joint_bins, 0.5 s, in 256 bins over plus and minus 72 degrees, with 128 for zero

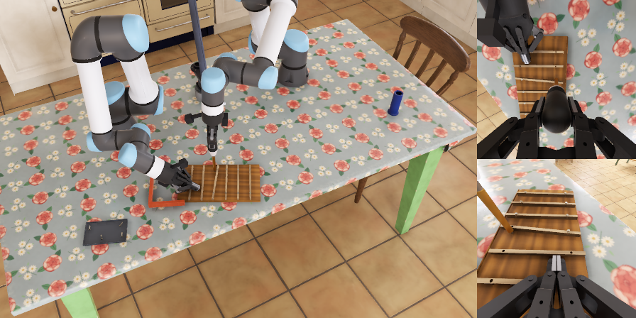R joints -22 20 146 168 40 93, 506 -259 793, 32 70 -64, 91 -41 1, 0. L joints 43 29 77 106 86 -72, 457 -152 949, -5 -5 -100, -91 42 2, 35. Camera 1603 -565 2151, -62 28 -73, 42 91 -1

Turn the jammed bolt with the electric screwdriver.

128 128 128 128 128 128 0 128 128 128 128 128 128 76
